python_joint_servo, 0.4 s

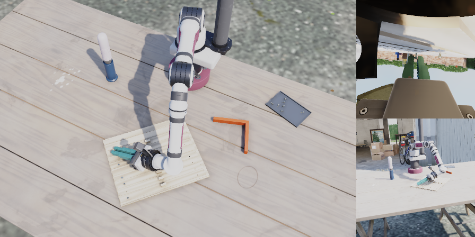R joints -20 75 71 -91 98 -62, 452 -60 29, 1 -92 -39, 100 2 -1, 6. Camera 862 392 1091, -49 -25 -83, -46 89 0
arm.servo_j([-0.348, 1.308, 1.243, -1.590, 1.703, -1.090])
arm.gripper.move(0.006)

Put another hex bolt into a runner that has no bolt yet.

arm.servo_j([-0.346, 1.314, 1.237, -1.592, 1.701, -1.090])
arm.gripper.move(0.000)
